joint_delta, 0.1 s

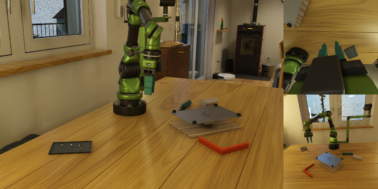R joints 35 11 -14 102 -24 82 -85, 243 -288 962, -7 -1 -100, 21 -98 0, 28. Camera 716 -1305 1244, -43 87 -26, 90 45 1

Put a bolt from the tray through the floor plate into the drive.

R542531469488512481499500
